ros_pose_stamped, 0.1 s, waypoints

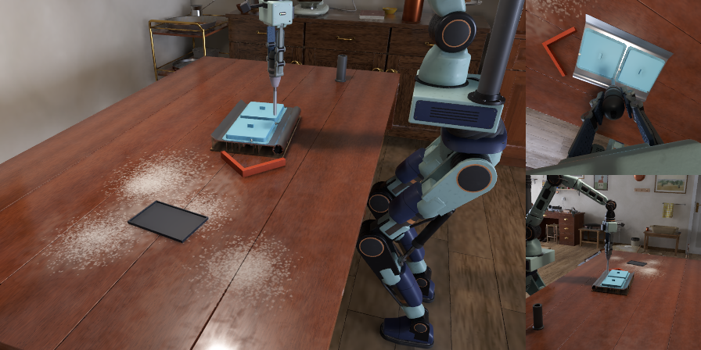R 488 162 217, -1 -1 -100, 68 -74 0, 36. Base. Camera 98 1337 554, 30 -82 -49, -94 -34 0
pose: {position: {x: 0.4877, y: 0.1624, z: 0.2169}, orientation: {x: 0.932, y: 0.363, z: -0.007, w: 0.004}}
gripper: {position: 0.0360}
base: {forward: 0.0000, left: 0.0000, turn_left: 0.000}

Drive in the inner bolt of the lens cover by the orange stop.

pose: {position: {x: 0.4884, y: 0.1605, z: 0.2169}, orientation: {x: 0.972, y: 0.234, z: -0.007, w: 0.003}}
gripper: {position: 0.0263}
base: {forward: 0.0000, left: 0.0003, turn_left: 0.000}
